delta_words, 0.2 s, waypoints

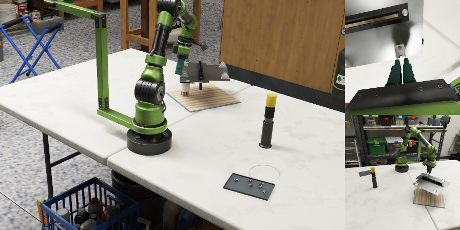R 47 705 1936, -17 98 -4, -1 -5 -100, 10. Camera 1618, 1 43 90, 100 -3 0

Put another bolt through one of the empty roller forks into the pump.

R left 1 up 20 near 2 cw 2 open 3
